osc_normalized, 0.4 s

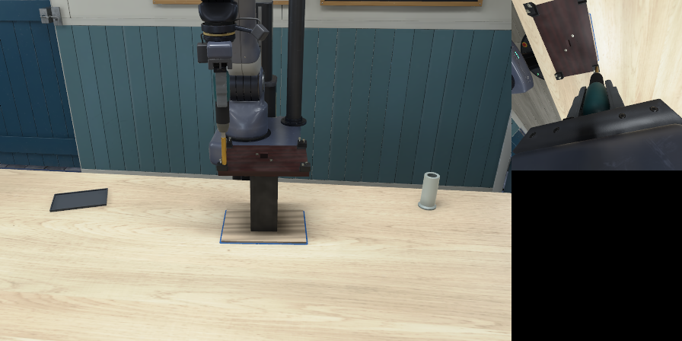R 557 21 359, 0 0 -100, 98 18 0, 34. Base. Camera 1507 201 649, -90 -10 -43, -11 99 -1

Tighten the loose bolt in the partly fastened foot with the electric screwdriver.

[-0.027, -0.033, 0.079, 0.000, 0.000, 0.000, 1.00, 0.000, 0.000, 0.000]
